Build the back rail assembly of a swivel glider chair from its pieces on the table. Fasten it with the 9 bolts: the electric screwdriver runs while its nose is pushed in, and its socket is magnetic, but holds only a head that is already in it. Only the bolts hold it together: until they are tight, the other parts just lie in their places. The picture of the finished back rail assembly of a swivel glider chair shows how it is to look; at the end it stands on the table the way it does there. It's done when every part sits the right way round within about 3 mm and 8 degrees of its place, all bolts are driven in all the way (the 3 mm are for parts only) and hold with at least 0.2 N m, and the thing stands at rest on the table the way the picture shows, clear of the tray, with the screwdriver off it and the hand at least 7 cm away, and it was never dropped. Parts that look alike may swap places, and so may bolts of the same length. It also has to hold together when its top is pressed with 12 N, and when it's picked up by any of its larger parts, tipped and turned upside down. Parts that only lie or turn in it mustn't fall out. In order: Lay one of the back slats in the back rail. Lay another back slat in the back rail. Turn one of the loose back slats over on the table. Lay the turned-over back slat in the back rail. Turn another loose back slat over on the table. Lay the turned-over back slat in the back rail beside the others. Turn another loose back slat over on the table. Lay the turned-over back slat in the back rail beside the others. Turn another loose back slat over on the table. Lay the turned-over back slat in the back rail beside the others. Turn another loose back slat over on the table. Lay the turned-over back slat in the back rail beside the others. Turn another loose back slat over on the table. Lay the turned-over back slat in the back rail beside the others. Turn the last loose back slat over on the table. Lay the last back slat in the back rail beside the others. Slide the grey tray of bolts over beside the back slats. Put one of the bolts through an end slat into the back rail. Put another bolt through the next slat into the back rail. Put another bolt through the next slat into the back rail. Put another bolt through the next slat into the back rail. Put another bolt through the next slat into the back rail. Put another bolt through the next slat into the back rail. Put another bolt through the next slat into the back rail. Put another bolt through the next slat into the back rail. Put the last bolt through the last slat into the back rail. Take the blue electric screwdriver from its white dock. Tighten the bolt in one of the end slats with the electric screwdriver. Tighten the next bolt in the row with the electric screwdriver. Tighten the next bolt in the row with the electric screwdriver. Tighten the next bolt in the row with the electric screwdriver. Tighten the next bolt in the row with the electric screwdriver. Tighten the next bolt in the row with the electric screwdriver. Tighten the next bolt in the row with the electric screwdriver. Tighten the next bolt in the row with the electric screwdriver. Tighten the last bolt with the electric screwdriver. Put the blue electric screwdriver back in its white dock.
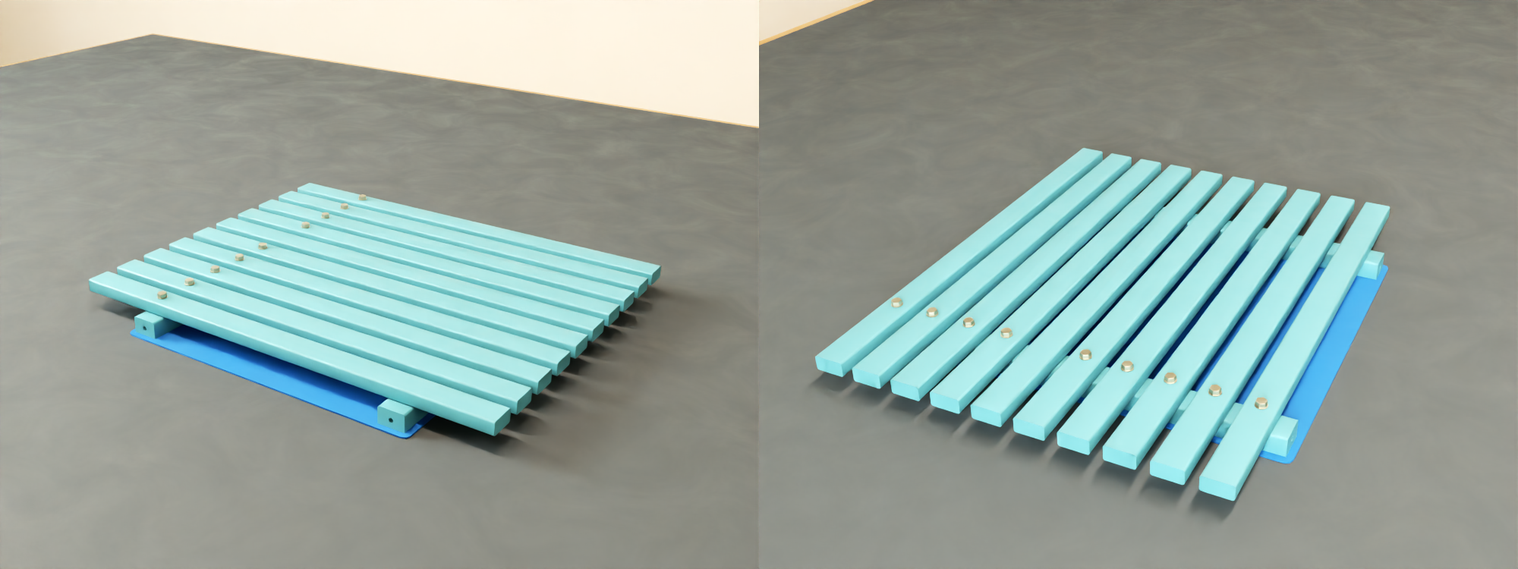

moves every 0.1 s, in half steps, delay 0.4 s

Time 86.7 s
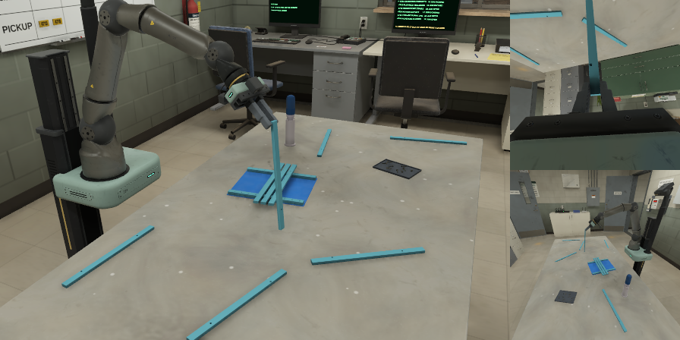C525 R512600524560566454561499579017e401539596

R495510489494484492500
R495514489497484492500
R494516492498484489500
R489516491497482488500
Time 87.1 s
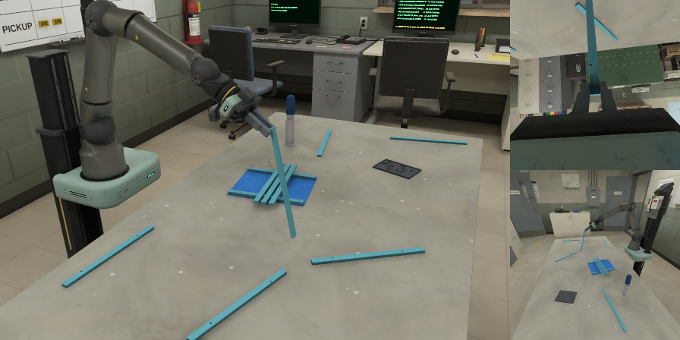C525 R511603520574556462546500589017e395539586

R489514491495482489500
R488522489496478486500
R483530489496472483500
R463534488498474482500
